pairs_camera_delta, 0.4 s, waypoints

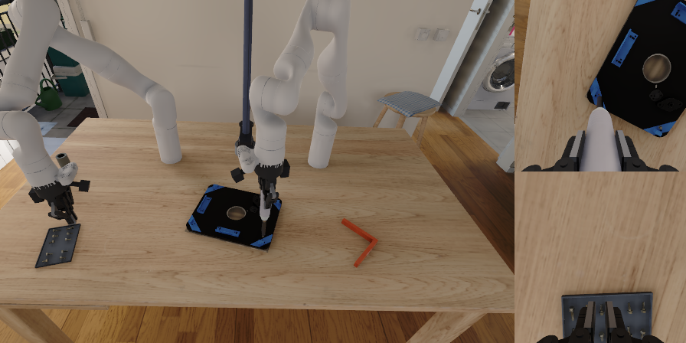R -575 137 868, 6 80 59, 25 56 -79, 10. L 25 74 797, -4 76 65, -24 -64 73, 30. Camera 783, 4 -77 -64

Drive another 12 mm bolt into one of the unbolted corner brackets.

R: position x=-74 y=+34 z=-9 rotation rx=+0.0 ry=-13.4 rz=+7.8 | L: position x=+0 y=+8 z=+6 rotation rx=-0.1 ry=+0.0 rz=+0.0 grip=-30
